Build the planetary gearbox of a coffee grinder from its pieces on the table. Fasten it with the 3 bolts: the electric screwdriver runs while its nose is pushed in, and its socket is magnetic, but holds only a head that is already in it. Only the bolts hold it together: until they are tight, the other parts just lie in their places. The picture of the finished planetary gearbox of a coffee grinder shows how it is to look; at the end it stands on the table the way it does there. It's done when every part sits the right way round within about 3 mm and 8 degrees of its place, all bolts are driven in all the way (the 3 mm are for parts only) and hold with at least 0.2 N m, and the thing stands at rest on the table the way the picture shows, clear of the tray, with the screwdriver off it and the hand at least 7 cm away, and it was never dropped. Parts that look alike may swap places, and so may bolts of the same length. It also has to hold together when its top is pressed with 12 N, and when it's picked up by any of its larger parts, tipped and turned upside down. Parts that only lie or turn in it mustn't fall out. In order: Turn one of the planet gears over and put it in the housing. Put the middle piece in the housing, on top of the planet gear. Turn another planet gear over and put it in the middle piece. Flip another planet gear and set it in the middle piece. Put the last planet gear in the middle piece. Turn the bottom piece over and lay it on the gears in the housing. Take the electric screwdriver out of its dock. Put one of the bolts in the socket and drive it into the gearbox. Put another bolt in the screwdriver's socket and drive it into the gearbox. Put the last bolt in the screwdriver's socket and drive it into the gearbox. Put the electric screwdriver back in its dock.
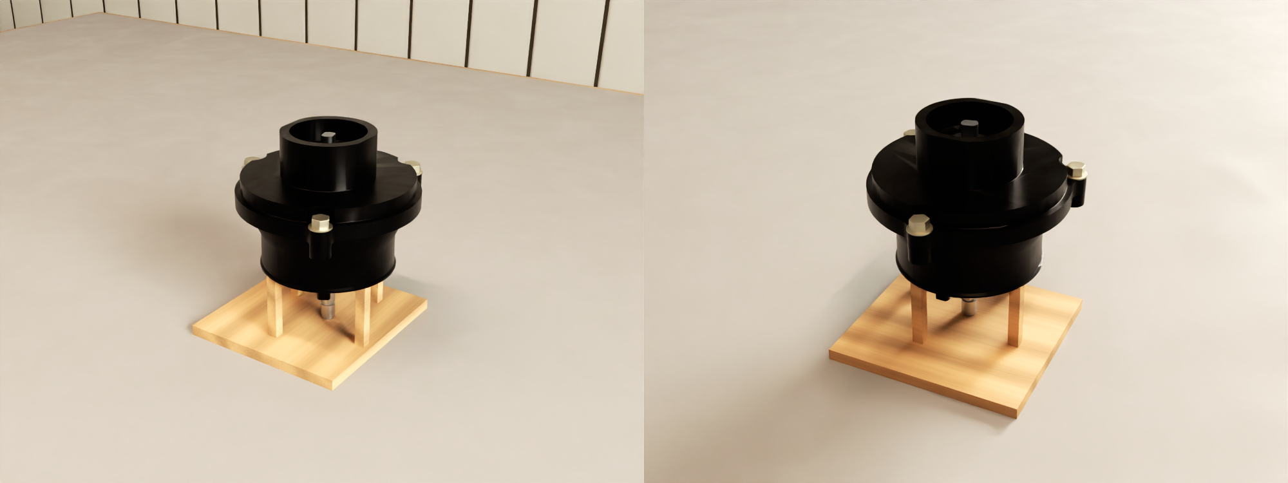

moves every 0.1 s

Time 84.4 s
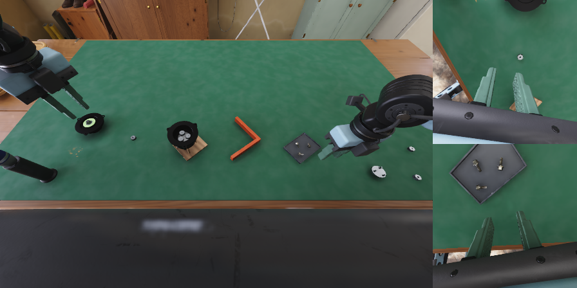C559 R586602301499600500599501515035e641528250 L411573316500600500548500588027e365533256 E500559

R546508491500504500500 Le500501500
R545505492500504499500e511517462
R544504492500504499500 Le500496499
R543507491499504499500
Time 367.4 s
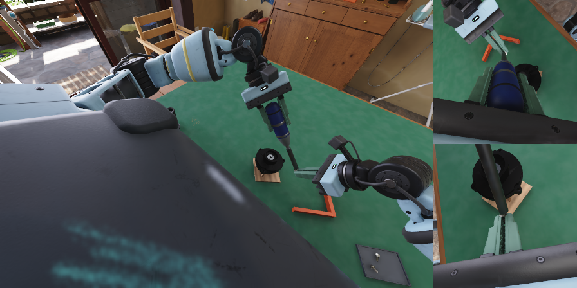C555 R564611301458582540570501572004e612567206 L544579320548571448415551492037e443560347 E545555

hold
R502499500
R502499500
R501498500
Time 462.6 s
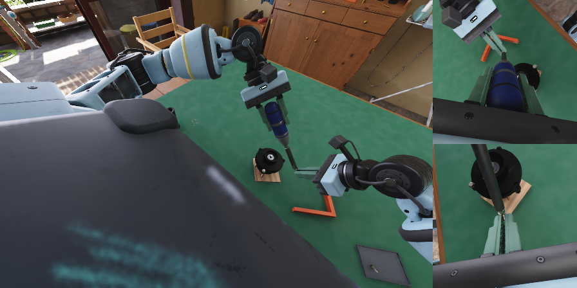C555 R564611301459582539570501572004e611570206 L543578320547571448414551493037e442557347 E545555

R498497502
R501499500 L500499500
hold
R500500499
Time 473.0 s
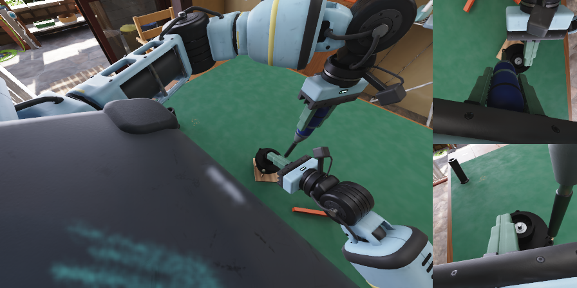C555 R543605314453542577586501552000e600591201 L559574316502600493404500472037e486535341 E545555

L500500500
hold
hold
hold
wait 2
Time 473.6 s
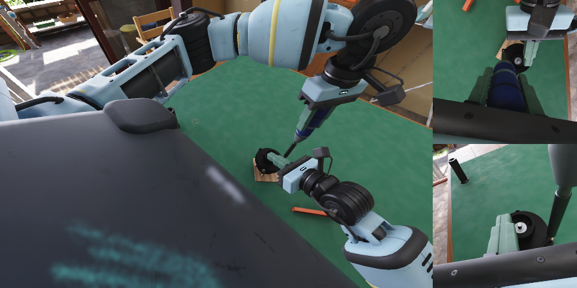C555 R543605314453542577586501552000e600591201 L559574316502600493404500472037e486535340 E545555

hold
hold
hold
hold
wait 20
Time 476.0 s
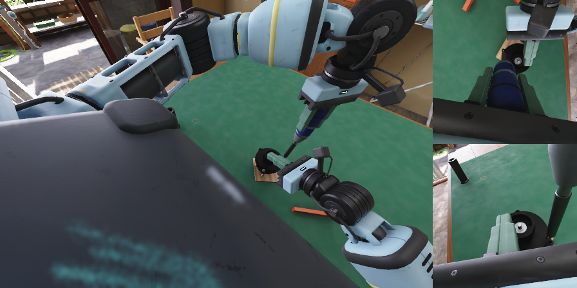C555 R543605314453542577586501552000e600591201 L559574316502600493404500472037e486535340 E545555

hold
hold
hold
hold
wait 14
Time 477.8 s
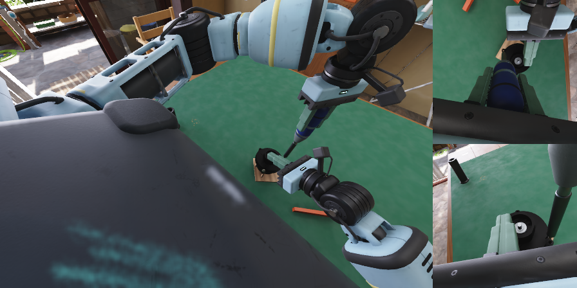C555 R543605314453542577586501552000e600591201 L559574316502600493404500472037e486535340 E545555

hold
hold
hold
hold
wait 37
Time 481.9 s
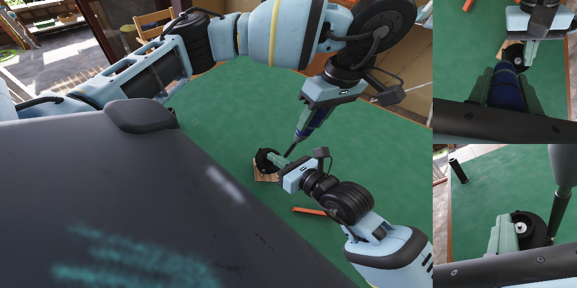C555 R543605314453542577586501552000e600591201 L559574316502600493404500472037e486535340 E545555

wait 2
R500501500
R500503500
R499506500
R499507500
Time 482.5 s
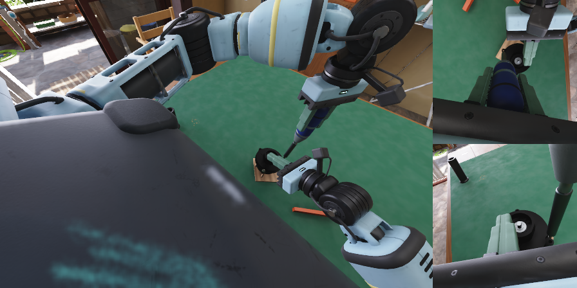C555 R543607314453542577586501552000e600591201 L559574316502600493404500472037e486535340 E545555

R500507499
R500507499
R500507500
R500509500500500500500
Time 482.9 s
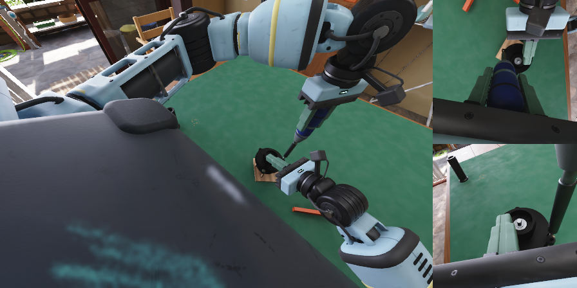C555 R543609314453541578586501552000e599592201 L560574316502600493404500472037e486535340 E545555

R500510499
R501511499
hold
hold
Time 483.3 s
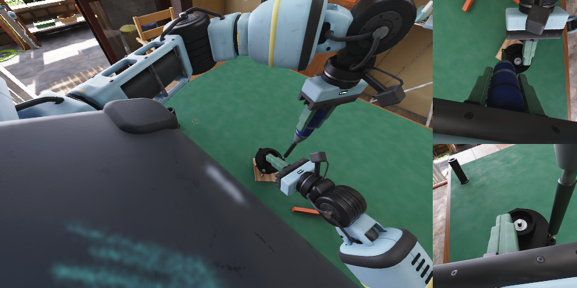C555 R543609314452539579586501552000e599593200 L560574316502600493404500472037e486535341 E545555

hold
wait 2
Re482520496
hold
hold
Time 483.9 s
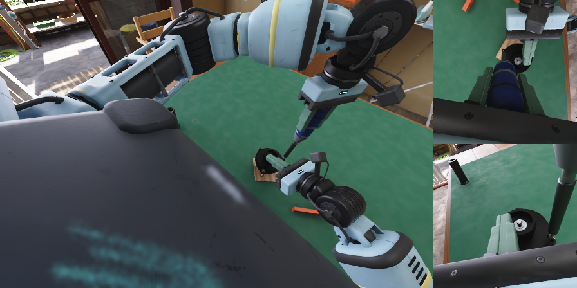C555 R543609314452539579586501552000e595597199 L560574316502600493404500472037e486535341 E545555

hold
L501500501
L501501501
L502503500
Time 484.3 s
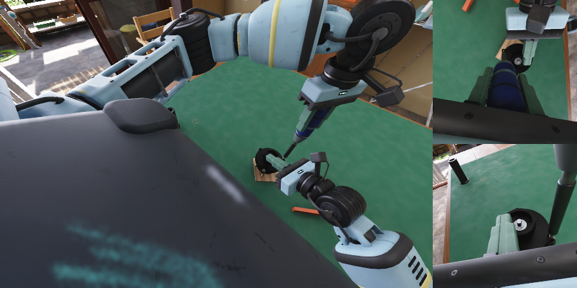C555 R543609314452539579586501552000e595597199 L560575316502600493404500472037e486536341 E545555

L502504500
L501504500
L501503500
L501504501
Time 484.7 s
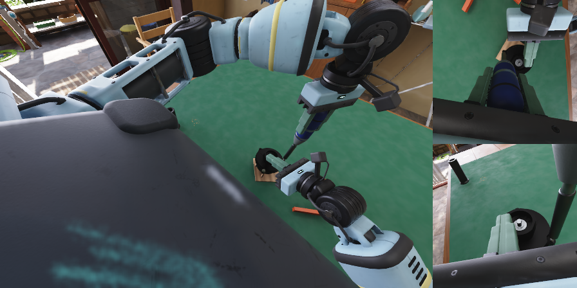C555 R543609314452539579586501552000e595597199 L560577316502600493404500472037e487537340 E545555

L500505501
L500505501
L500504501
L501503501
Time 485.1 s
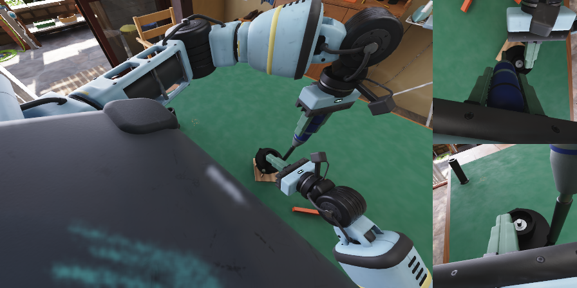C555 R543609314452539579586501552000e595597199 L560579316502600493404500472037e486538341 E545555

L500499501
R501512499
hold
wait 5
L501501501501500500500
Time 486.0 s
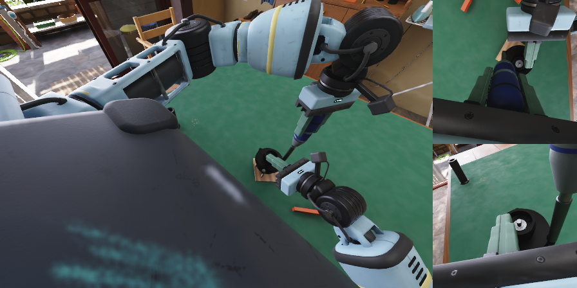C555 R543609314452539579586501552000e595597199 L560579316502600493404500472037e486538341 E545555

L501503501
L501506502
hold
L500505502
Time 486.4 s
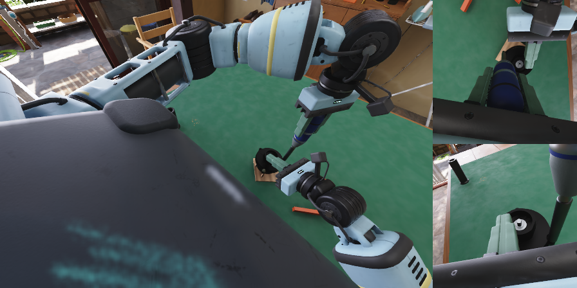C555 R543609314452539579586501552000e595597199 L560580316502600493404500472037e487538341 E545555

hold
L501505502
L501505502
L501506501
